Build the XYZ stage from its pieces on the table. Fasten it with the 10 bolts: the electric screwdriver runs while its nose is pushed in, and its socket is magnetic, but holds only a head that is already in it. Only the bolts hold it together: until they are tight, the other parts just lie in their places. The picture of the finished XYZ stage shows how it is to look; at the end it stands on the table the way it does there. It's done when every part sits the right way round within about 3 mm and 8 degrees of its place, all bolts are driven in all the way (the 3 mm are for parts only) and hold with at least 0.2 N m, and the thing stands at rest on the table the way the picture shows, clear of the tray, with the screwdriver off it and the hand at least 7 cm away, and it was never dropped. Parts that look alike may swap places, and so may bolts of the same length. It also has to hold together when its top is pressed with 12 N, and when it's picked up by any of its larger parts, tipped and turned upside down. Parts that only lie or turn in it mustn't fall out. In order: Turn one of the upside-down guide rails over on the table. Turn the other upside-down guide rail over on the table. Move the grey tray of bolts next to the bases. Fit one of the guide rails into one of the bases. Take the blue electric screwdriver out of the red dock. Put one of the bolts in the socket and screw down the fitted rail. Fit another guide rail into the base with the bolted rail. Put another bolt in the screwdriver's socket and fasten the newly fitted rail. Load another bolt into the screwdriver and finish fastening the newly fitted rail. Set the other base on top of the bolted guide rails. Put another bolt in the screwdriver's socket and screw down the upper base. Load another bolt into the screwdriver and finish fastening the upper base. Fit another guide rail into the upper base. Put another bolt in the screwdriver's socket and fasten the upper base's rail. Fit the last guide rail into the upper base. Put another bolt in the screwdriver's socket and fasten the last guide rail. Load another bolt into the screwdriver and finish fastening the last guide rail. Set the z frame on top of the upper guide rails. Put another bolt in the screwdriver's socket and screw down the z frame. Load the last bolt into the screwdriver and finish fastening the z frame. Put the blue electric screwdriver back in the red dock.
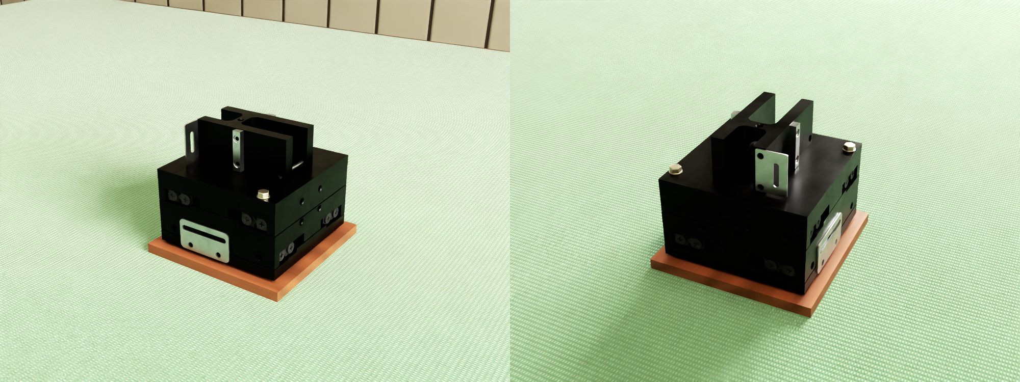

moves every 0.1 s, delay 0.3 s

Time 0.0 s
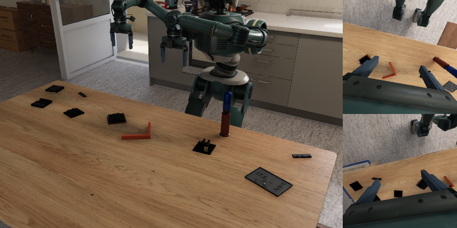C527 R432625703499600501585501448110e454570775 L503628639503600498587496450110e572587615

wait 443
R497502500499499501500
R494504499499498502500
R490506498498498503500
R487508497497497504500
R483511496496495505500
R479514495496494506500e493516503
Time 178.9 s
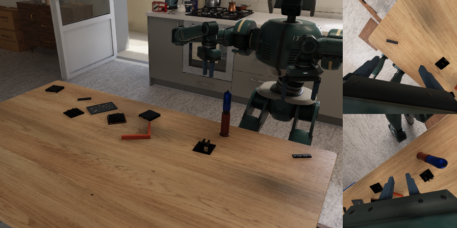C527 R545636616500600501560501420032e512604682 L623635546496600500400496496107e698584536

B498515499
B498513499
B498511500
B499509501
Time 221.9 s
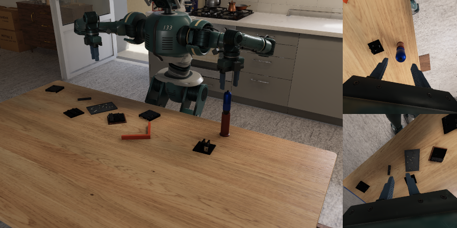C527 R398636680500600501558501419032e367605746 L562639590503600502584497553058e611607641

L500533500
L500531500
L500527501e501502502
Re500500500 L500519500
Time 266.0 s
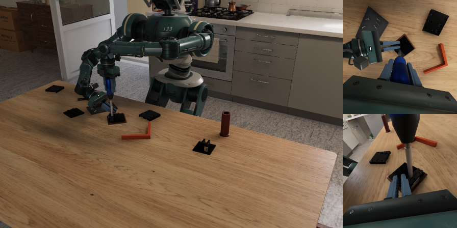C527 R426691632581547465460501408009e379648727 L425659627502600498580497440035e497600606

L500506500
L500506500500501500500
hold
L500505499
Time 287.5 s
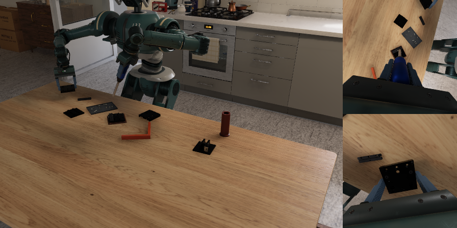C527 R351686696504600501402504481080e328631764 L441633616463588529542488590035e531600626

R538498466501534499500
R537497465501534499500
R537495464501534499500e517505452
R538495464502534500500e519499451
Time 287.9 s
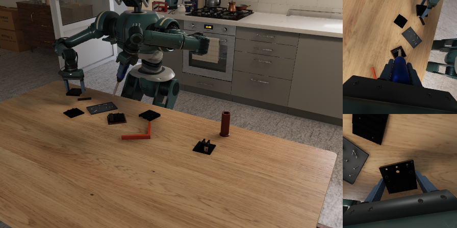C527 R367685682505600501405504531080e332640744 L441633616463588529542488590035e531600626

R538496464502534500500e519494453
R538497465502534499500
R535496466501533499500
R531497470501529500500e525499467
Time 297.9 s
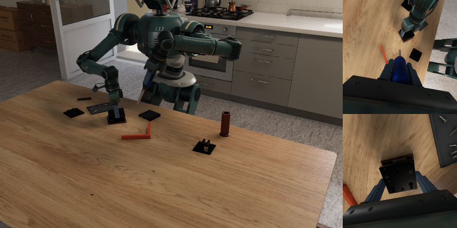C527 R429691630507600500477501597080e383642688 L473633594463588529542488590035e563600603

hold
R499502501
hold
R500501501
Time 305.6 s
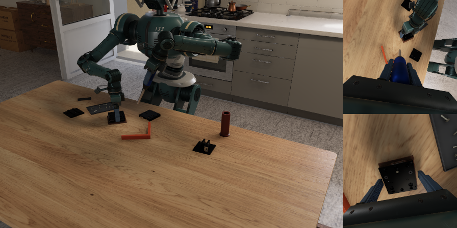C527 R429695630500600499477501597094e383643689 L473633594463588529542488590035e563600603

R490483511500511500500
R483488520500519500500
R477494528500526500500
R472497533501531500460
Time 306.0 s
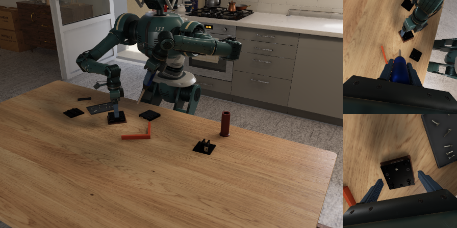C527 R427687632500600498484502599094e381641690 L473633594463588529542488590035e563600603

R470500536501534500460
R469501536501534500460
R472504532500529500460
R477507527500524500460
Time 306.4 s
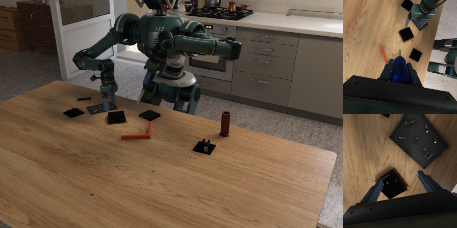C527 R417686646499600499528502596085e372643704 L473633594463588529542488590035e563600603

R485514518501516500460
R492519510501508500460
R497519504500503500460
R499514501500501500500
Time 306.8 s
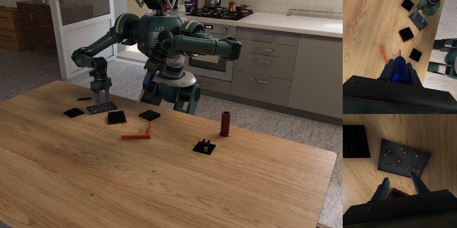C527 R408689657499600499559501580049e367644719 L473633594463588529542488590035e563600603

R500507500
hold
hold
R500500501
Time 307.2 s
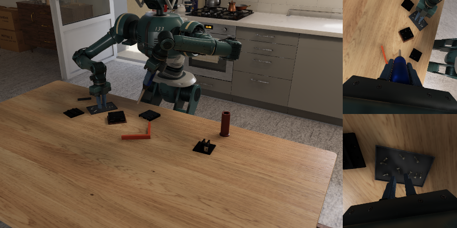C527 R407695657499600499562501578018e368646721 L473633594463588529542488590035e563600603

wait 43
R499500500
R498501501
R496502502
R496502503
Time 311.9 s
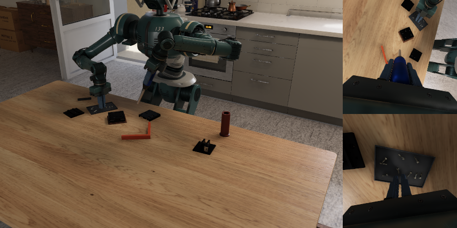C527 R407695658499600499562501579008e368646721 L473633594463588529542488590035e563600603

R495502503
R497503502
R499504501
R500505501
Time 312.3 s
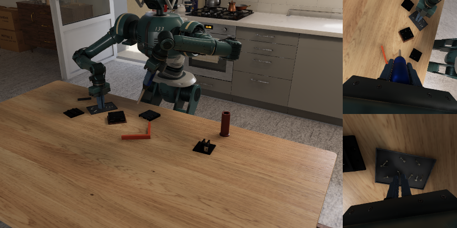C527 R405696659499600499562501579008e367646723 L473633594463588529542488590035e563600603

R500505500
R500504500
R500502500
R500502500
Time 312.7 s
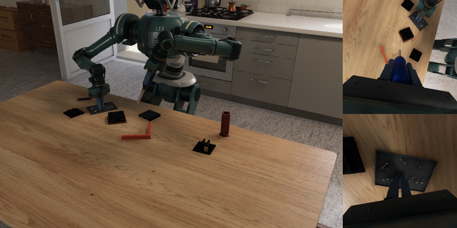C527 R405698659499600499562501579008e367646724 L473633594463588529542488590035e563600603

hold
R500500500
hold
hold
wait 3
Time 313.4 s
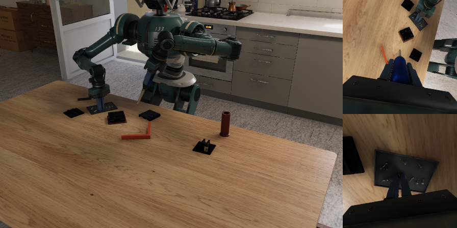C527 R405698659499600499562501579008e368646724 L473633594463588529542488590035e563600603

R500500500500500500492
hold
hold
hold
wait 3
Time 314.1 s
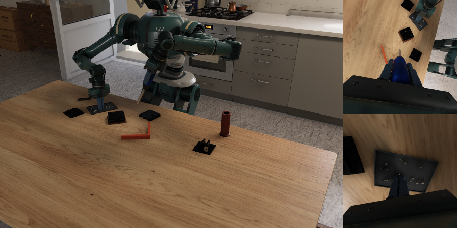C527 R405698659499600499562501579002e368646724 L473633594463588529542488590035e563600603

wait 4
R500498500 L498500502
R500494501 L493501506
R500489500499497499500 L484503513
R501485499498489497500 L474506521
R502485497497480495500 L466509527
R502489494495470493500 L462511530
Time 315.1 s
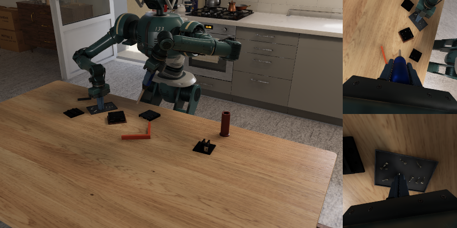C527 R405697659499600499561501579002e367645724 L471633596463588529542488590035e561600603

R503495493492463491500 L460512531
R503497492490460491500 L461512531e466498491
R503497492488459492500 L461512532
R503497492486458493500 L462512532500500501500
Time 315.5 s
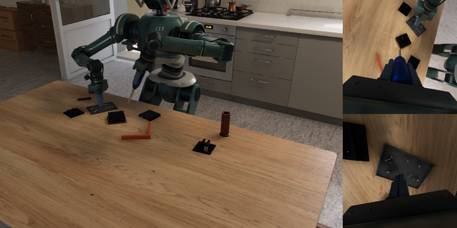C527 R405691657509599495531502595002e365642726 L456638607464588529542488590035e549601598

R503498493484459493500 L462513532
R503497493482460494500 L464511530e461499499
R503497493481461495500 L469509526
R504497493480461495500 L477505520
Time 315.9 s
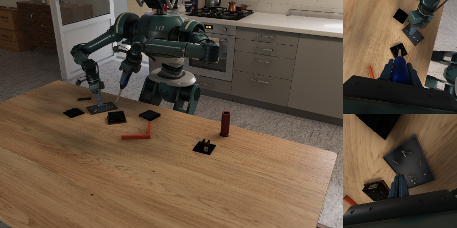C527 R405691655524596488480517597002e364640728 L441643619463588529542488590035e537600596

R504497493478463496500 L486502512
R503497493476464497500
R503496493475465498500
R504496493473465499500
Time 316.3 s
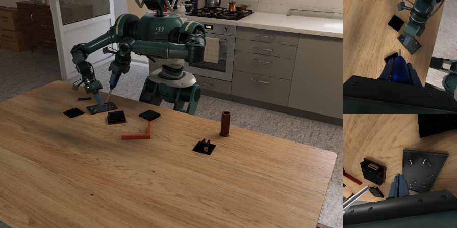C527 R406690651541589481435543563002e363641732 L428647630463588529542488590035e522600596

R504496493471466499500 L500499500
R503496493470468500500
R502496493469469501500
R503496493468470501500
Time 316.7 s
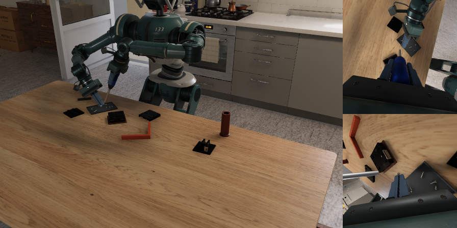C527 R408688647555580475419558505002e364642734 L427647631463588529542488590035e521601596

R503496493467471501500
R502497493467474502500
R502497494470478502500
R501498496477484502500
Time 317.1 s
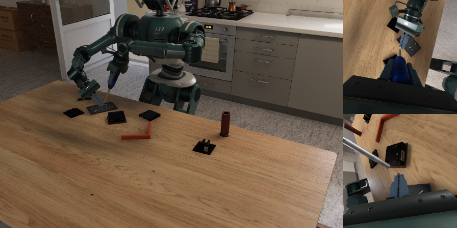C527 R409686642569566470433543439002e367647735 L427647631463588529542488590035e521601596

R501498498486490501500
R501499499494496500500
R500500500498499500500
hold
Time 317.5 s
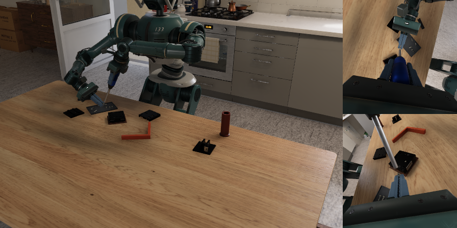C527 R410684640577555468454512412002e369651735 L427647631463588529542488590035e521601596

hold
hold
hold
hold
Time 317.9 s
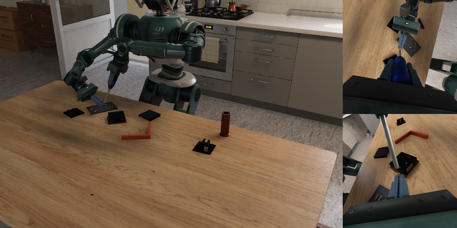C527 R410684640578554467456509411002e369651735 L427647631463588529542488590035e521601596

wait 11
L497501502
L494503504
L494505504
R500499500 L497504502
L498503500
L498502500500501501500
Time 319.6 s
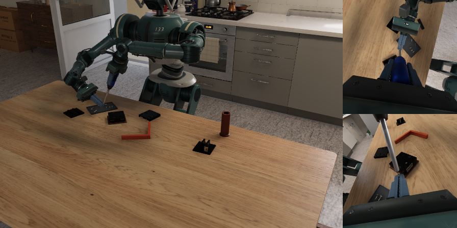C527 R410684640578554467456509411002e369651735 L425649632463588529542488590035e518601596

L499501501495511504500
L499501501490522507500
L500501501488529509500
L500501501487530509500
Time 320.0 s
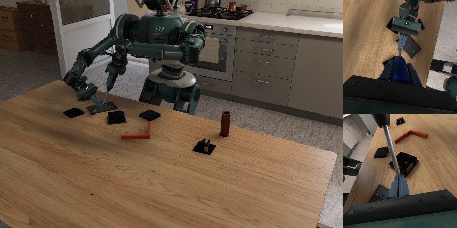C527 R410684640577554467456509411002e369651735 L424650633463588529548491587035e518602596

L500501501487530509500e500501500
L500501500487530509500
L500501500487530509500
L500500500487530509500
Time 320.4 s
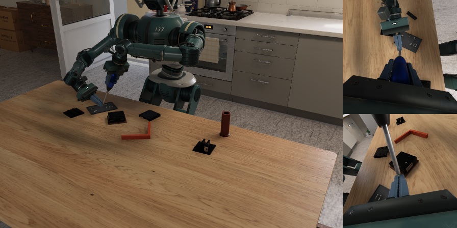C527 R410685640577555468456509411002e369651735 L425650633464589528580513559035e518603596

L499500501487530509500
L499501501487530509500
L500501501487530509500
L500500501487530510500e501501500
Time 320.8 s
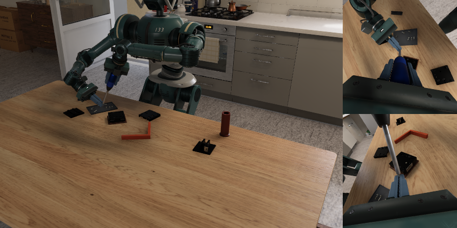C527 R410684640577554467456509411002e369651735 L425650632465590527593530521035e518604596

Re501496500 L500501501487530509500
L500501501488528509500
L500501501492519506500
hold
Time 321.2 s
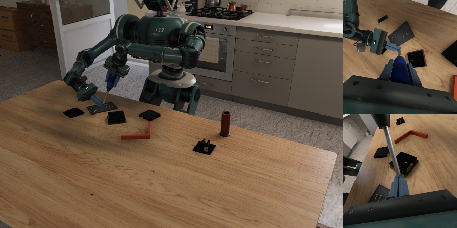C527 R410684640577554468456509411002e369651735 L425651632464590525585542468035e518605596

hold
L499500501
hold
hold
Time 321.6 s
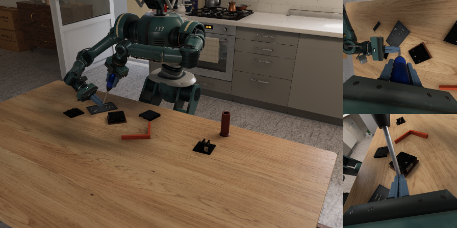C527 R410684640577554468456509411002e369650735 L425651632464590524575543451035e518605596

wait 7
L500500500
R501500499500500500514
R501500499500500500507
L500499500
hold
hold
hold
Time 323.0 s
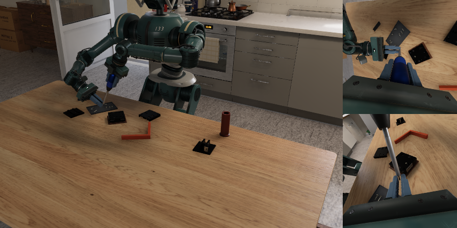C527 R410684639577555468456509411008e369650735 L425651632464590524576543451035e518606596

hold
L500499500
hold
hold
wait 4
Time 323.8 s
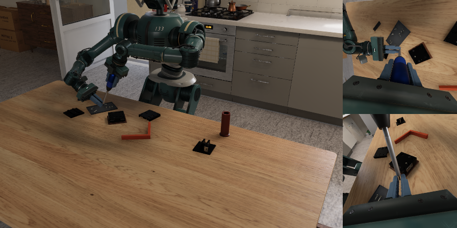C527 R410684639577554467456509411008e369650735 L425651632464590524576543451035e518606596

hold
hold
hold
hold
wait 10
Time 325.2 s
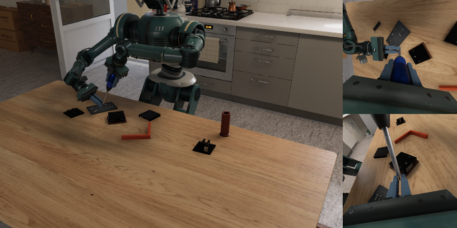C527 R410684639577554467456509411008e369650735 L425651632464590524576543451035e518606596

hold
hold
hold
hold
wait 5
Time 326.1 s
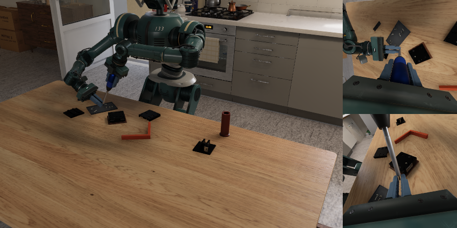C527 R410684639577554467456509411008e369650735 L425651632464590524576543451035e518606596

hold
R499499501 L501497500
R498497502 L502495499
R499496500 L506493499497500497500
R502496498499500501500 L509493501494500492500
R512498492499499502500 L512495505490500485500
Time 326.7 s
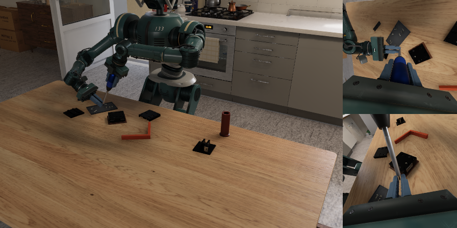C527 R410684640577554467456509411008e369650735 L425651632464590524576543451035e518605596

R523501486499498504500 L514499509486500479500
R532503480499498505500 L514503509485500479500
R535504478498499505500 L511506508487500482500
R532506480499499505500 L507507505492500488500
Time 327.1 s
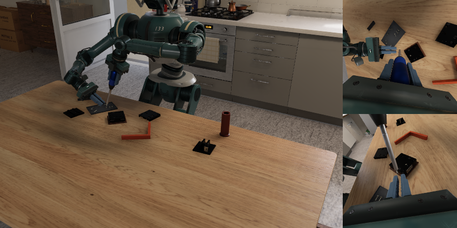C527 R413683638577556468457507410008e370651731 L429649633479597514581525448035e510597598

R526508485499499504500 L503505503496500494500
R517508490499499502500 L501502501499500498500
R508507495
L500500500
